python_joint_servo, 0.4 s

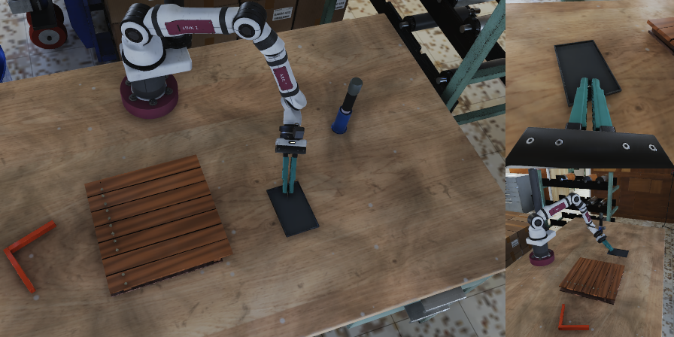R joints -57 65 90 -105 65 -47, 428 288 17, 80 -29 -53, -35 -94 0, 6. Camera 1003 -117 1210, -47 24 -85, 32 94 8
arm.servo_j([-0.994, 1.142, 1.569, -1.826, 1.143, -0.825])
arm.gripper.move(0.006)

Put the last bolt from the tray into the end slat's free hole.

arm.servo_j([-0.990, 1.120, 1.582, -1.817, 1.146, -0.837])
arm.gripper.move(0.000)
